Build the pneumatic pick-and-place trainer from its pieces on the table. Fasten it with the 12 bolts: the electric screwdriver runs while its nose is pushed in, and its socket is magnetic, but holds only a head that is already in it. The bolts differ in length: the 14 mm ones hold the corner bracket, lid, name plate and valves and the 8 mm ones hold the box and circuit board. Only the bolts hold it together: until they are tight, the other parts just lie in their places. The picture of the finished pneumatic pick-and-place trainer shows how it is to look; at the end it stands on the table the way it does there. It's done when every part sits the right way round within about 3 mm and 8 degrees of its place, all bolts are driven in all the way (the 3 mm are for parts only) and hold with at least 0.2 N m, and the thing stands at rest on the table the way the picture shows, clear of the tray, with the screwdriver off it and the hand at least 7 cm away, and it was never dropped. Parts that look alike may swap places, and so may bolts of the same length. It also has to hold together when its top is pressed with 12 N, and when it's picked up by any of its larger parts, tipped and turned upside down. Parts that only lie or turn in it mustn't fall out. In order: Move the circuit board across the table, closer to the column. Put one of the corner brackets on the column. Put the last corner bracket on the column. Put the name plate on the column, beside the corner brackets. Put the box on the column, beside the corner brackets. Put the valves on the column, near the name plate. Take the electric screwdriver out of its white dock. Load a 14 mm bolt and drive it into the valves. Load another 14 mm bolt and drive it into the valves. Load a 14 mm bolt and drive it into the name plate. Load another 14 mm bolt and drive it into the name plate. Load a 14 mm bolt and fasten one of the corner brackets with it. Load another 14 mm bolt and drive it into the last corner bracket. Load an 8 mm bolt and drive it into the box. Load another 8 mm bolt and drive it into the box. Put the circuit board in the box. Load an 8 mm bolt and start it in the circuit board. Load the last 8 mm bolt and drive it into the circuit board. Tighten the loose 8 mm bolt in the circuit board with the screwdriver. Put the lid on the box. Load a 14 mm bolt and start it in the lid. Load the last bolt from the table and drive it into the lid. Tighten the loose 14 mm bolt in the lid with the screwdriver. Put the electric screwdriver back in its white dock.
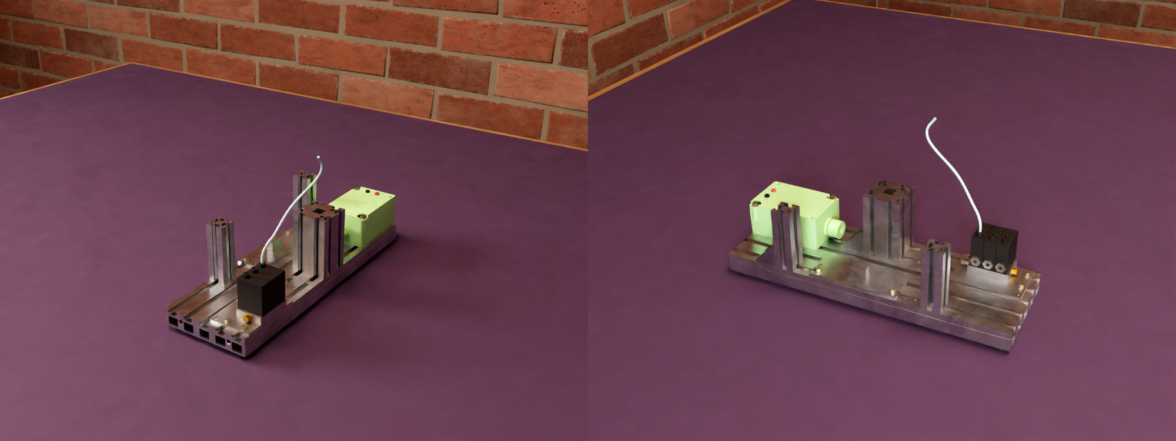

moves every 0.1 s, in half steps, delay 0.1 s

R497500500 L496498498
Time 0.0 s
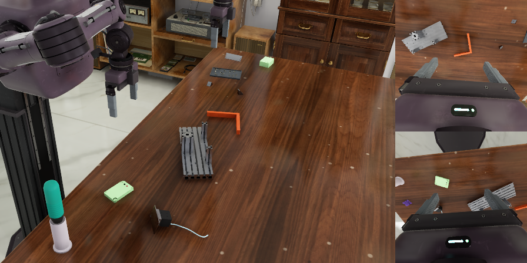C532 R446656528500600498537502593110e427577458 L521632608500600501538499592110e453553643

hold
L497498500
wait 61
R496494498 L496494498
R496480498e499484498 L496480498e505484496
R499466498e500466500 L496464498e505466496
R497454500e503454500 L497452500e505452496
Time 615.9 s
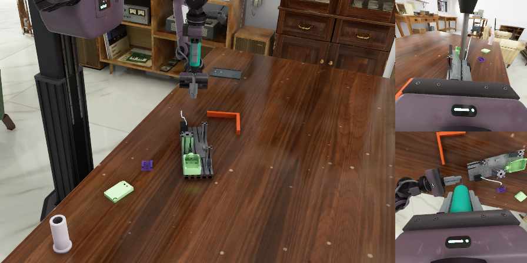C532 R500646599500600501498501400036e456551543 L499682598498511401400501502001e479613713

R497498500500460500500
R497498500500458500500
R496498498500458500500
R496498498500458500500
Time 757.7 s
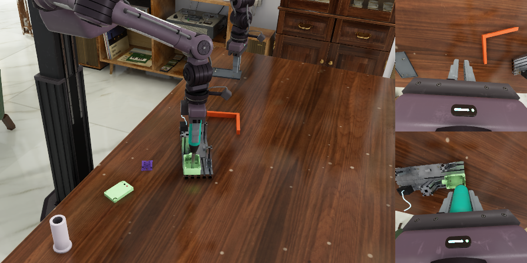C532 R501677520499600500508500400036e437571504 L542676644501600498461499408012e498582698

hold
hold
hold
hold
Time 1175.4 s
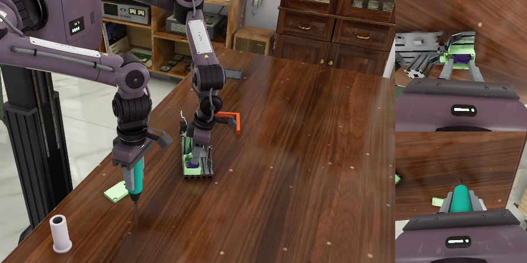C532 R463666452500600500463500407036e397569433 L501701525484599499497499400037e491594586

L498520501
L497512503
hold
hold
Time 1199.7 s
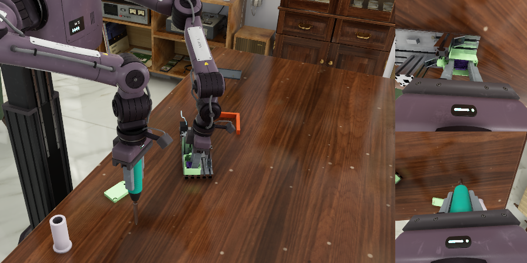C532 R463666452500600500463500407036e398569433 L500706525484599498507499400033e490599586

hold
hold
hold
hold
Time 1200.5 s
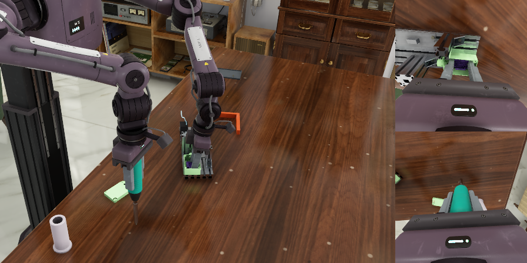C532 R463666452500600500463500407036e398569433 L500706525484599498507499400033e490599586

hold
hold
hold
hold
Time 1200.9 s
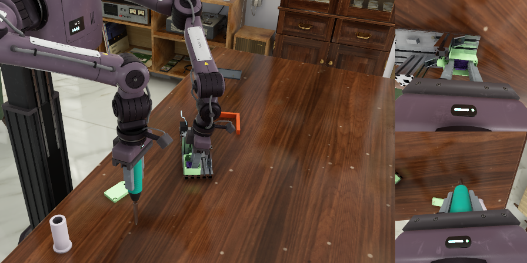C532 R463666452500600500463500407036e398569433 L500706525484599498507499400033e490599586

hold
hold
hold
hold
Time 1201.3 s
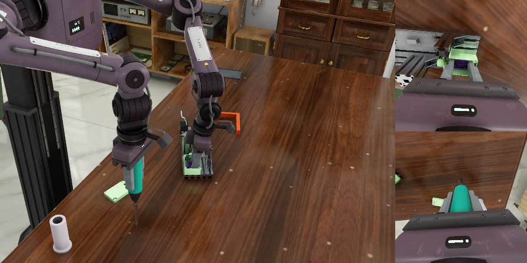C532 R463666452500600500463500407036e398569433 L500706525484599498507499400033e490599586

hold
hold
hold
L498500501
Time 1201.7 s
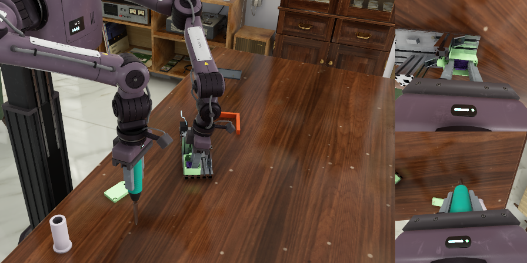C532 R463666452500600500463500407036e398569433 L500706525484599498507499400033e490599586

hold
L500498503
hold
L500498503499500498515
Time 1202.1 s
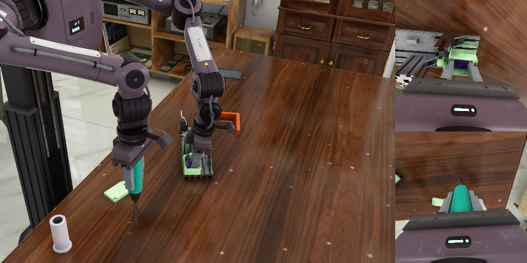C532 R463666452500600500463500407036e398569433 L501706525484599499507500400033e490599586

L498498501499500498505
hold
hold
L498500501
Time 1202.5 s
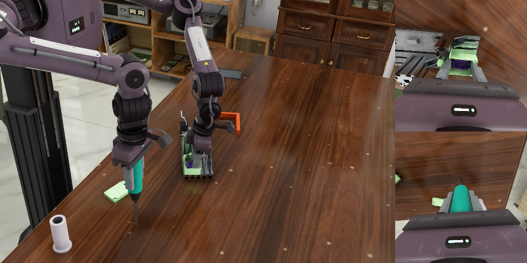C532 R463666452500600500463500407036e397569433 L501706525484599498506499400044e490599586

hold
hold
hold
hold
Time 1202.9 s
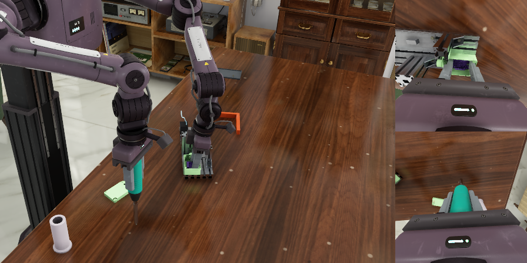C532 R463666452500600500463500407036e397569433 L501706525484599498506499400038e490599586

hold
L498494504
L498484504
R501496507 L498466504
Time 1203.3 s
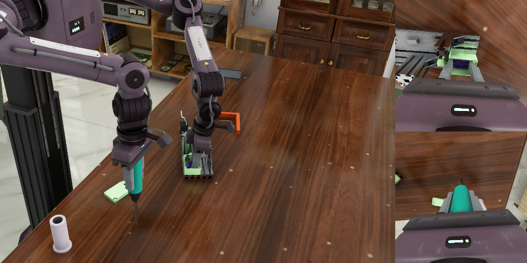C532 R463666452500600500463500407036e397569433 L501706525484599498507499400038e490598586

R504494517500498500500 L497442505500498500500
R513494534500494500500 L493422511
R525492557500490500500 L487410522502498499500e516446534
R537490577500488500500 L477410535503498497500
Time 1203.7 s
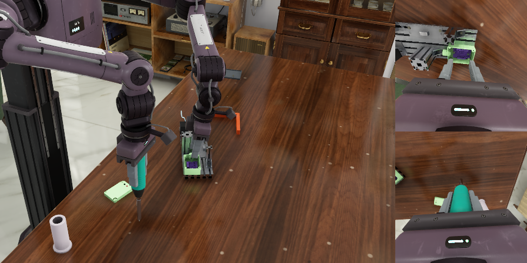C532 R466666456500600500465500406036e400568433 L500692526485599498508499400038e493592591

R543488587500486500500 L467416544502496496500e512438548
R544488591500486500500 L457432555503494495500
R544490594500486497500 L450458564505494493500e504464554
R540492592502484499500 L445482574505494493500e500466550
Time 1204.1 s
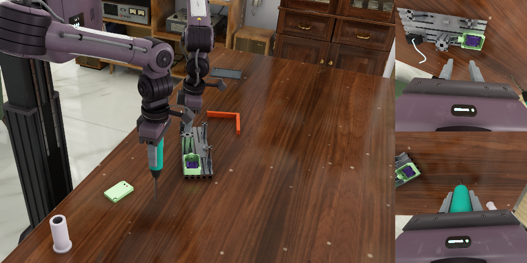C532 R476664475500600500475500403036e416565440 L492675536489599499511501401038e496579603

R543486593500484500500 L443490578505494493500
R544486594499486498500 L445502574505492493500e498488544
R543492593500486500500 L448526566505492493500
R545490593502484499500 L456548553505496493500
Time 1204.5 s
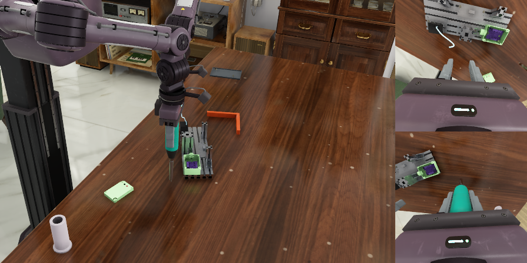C532 R485663496500600500487500401036e431566451 L480675552495600502517503402038e496574615

R541492591502484499500 L467572541503496495500e501552510
R541490591500484497500e553498581 L474582531502496496500
R543488590500486500500 L478576527
R542488585500486500500 L486558520500500497500
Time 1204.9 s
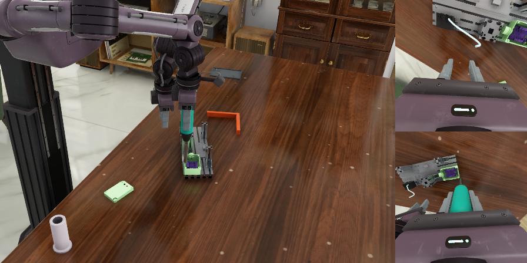C532 R496661517500600501499501400036e443567467 L473691561498600504520505402038e496583617

R531504573500486500500 L490540513
R524514553500490497500 L494520505
R512532526
R502540506 L497500500
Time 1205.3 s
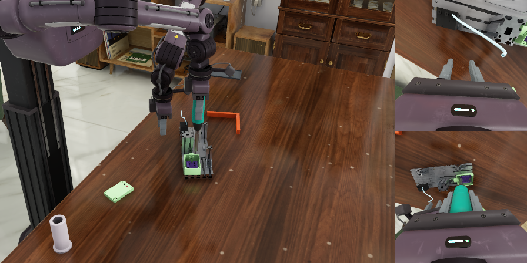C532 R503664531500600500508500400036e451568483 L472699564499600504520504402038e495588617

R499532498
R496518498
R496506498 L497498500
hold
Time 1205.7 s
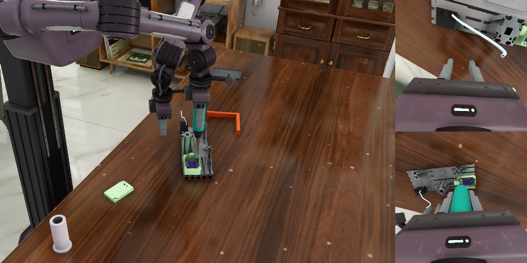C532 R503671531500600501508501400036e452572485 L472699564499600504520504402038e495588618

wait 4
R497496500
hold
hold
hold
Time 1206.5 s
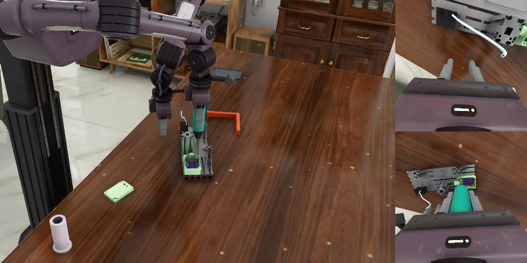C532 R503671532500600501508501400036e452573485 L472699564499600504520504402038e495588618

hold
hold
hold
hold
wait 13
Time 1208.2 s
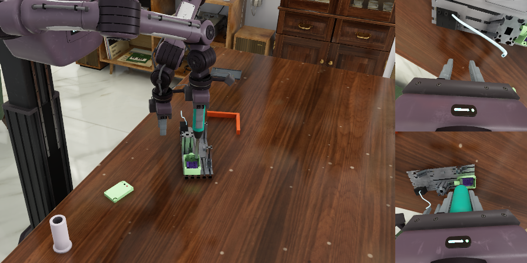C532 R503671532500600501508501400036e452573485 L472699564499600504520504402038e495588618

hold
hold
hold
hold
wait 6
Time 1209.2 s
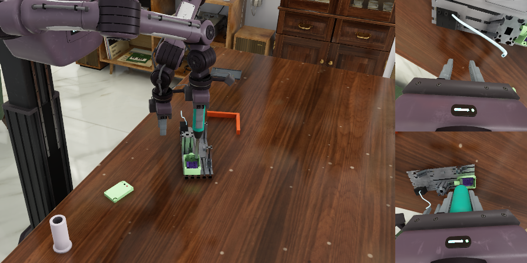C532 R503671532500600501508501400036e452573485 L472699564499600504520504402038e495588618

hold
hold
hold
hold
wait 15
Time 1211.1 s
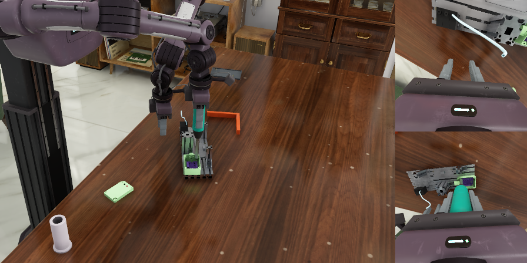C532 R503671532500600501508501400036e452573485 L472699564499600504520504402038e495588618

hold
hold
hold
hold
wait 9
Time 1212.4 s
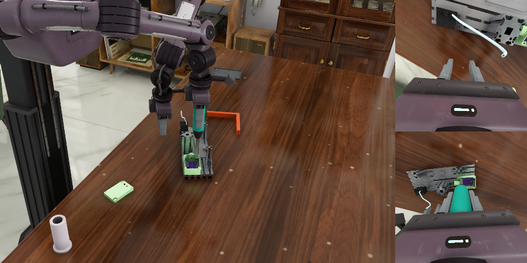C532 R503671532500600501508501400036e452573485 L472699564499600504520504402038e495588618

hold
hold
hold
hold
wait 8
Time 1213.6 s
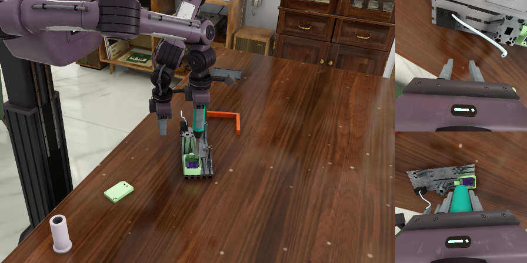C532 R503671532500600501508501400036e452573485 L472699564499600504520504402038e495588618

R496498498
R496502498
R496502498
R496500498
hold
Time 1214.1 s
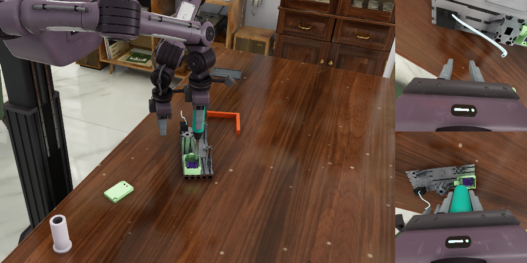C532 R503672531500600501508500400036e452573485 L472699564499600504520504402038e495588618

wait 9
R497496500
hold
hold
hold
hold
R496498498
hold
R497498497
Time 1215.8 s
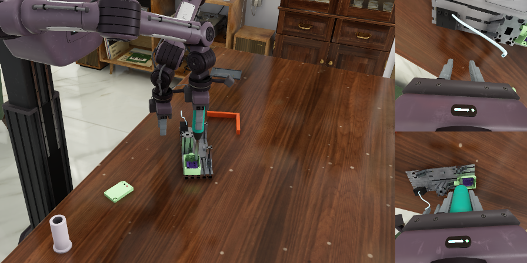C532 R503672531500600501508501400036e452573485 L472699564499600504520504402038e495588618

hold
hold
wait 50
R497498500
hold
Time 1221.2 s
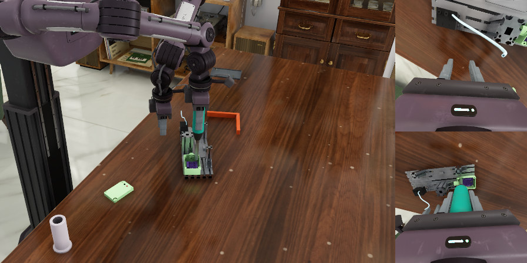C532 R503672531500600501508500400036e452574485 L472699564499600504520504402038e495588618

R494498500
R494498500
R496500498
hold
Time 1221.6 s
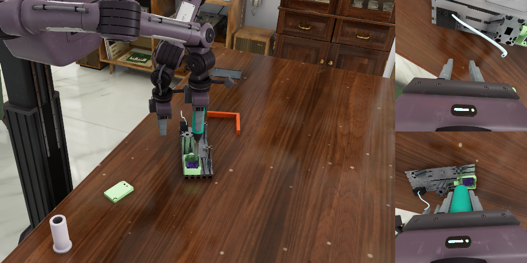C532 R503673531500600501508501400036e452574485 L472699564499600504520504402038e495588618

hold
R497498500
hold
R496498498
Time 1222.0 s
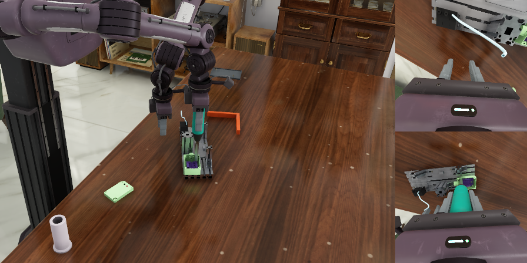C532 R503674531500600501508501400036e452574485 L472699564499600504520504402038e495588618

hold
hold
hold
R497496500
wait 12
R499498498
hold
R496498498
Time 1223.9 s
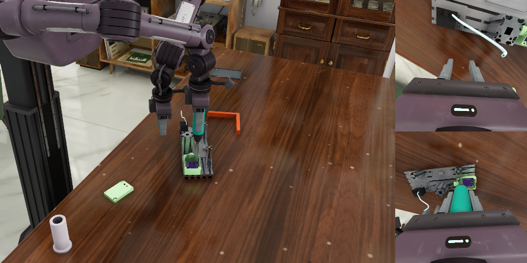C532 R503674531500600501508501400036e452574485 L472699564499600504520504402038e495588618

R496500498
hold
hold
R497502497
hold
hold
R496500498
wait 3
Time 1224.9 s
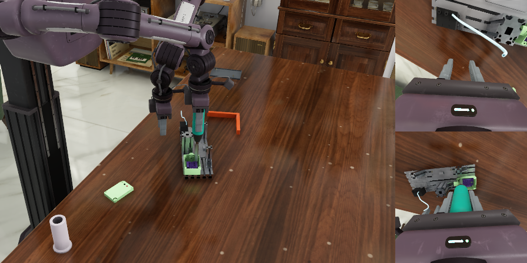C532 R503674531500600501508501400036e452575485 L472699564499600504520504402038e495589617

hold
hold
hold
hold
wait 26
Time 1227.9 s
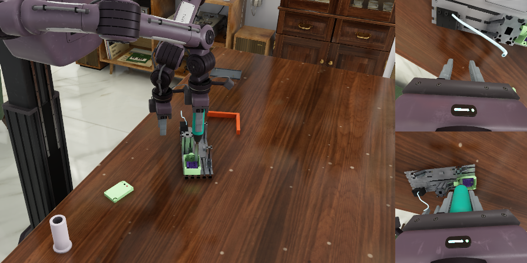C532 R503674531500600501508501400036e452575485 L472699564499600504520504402038e495588617

hold
hold
hold
hold
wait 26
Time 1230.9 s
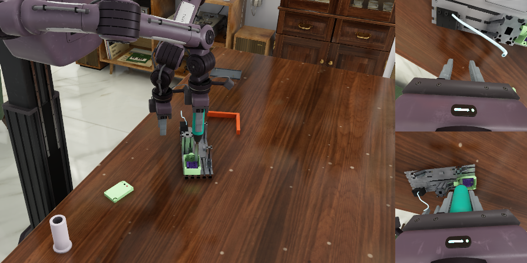C532 R503674531500600501508501400036e452575485 L472699564499600504520504402038e495588617

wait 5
R496502498
R496504498
hold
R496506498
hold
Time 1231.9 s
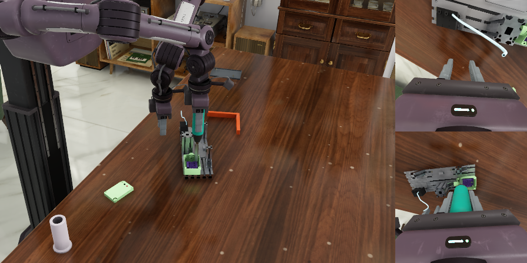C532 R503674531500600501508501400036e452575485 L472699564499600504520504402038e495588617

R497504500
R499504498
R497506500500498500500
hold
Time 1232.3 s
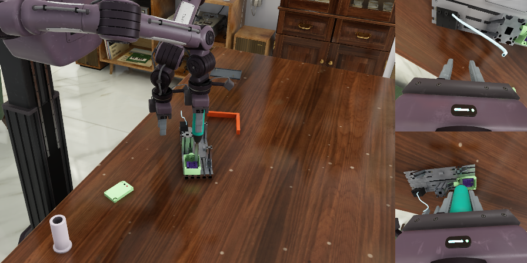C532 R503675531500600501508501400036e453575486 L472699564499600504520504402038e495588617

R497506500
R499506498
R499508498
hold
